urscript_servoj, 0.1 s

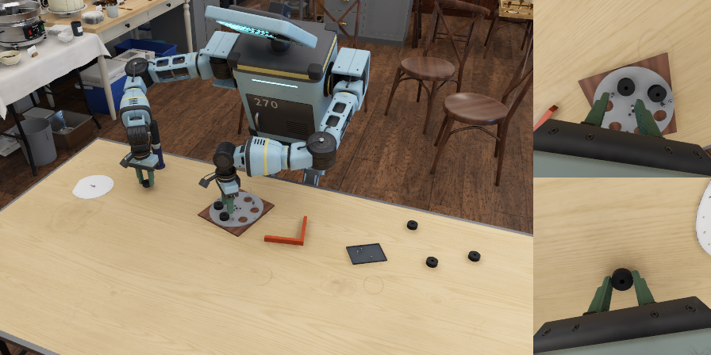R joints 93 74 -92 106 -103 70 -149, 420 -427 31, 0 0 -100, 6 -100 0, 35. L joints 96 3 -88 79 -108 87 29, 479 -51 66, 0 -1 -100, -72 -69 0, 45. Torso joints 427. Base. Camera 1605 540 1090, -76 -30 -58, -37 93 0
servoj([1.6153, 1.2909, -1.6116, 1.8507, -1.7971, 1.2153, -2.5965]) # right
rq_move(174) # right
servoj([1.6794, 0.0571, -1.5340, 1.3785, -1.8834, 1.5264, 0.5141]) # left
rq_move(150) # left
set_torso([0.427])
set_base([0.000, 0.000, 0.0000])

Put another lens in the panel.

servoj([1.6480, 1.2957, -1.5773, 1.9246, -1.7768, 1.2858, -2.4896]) # right
rq_move(209) # right
servoj([1.6727, 0.1842, -1.5353, 1.5398, -1.8846, 1.5352, 0.5464]) # left
rq_move(140) # left
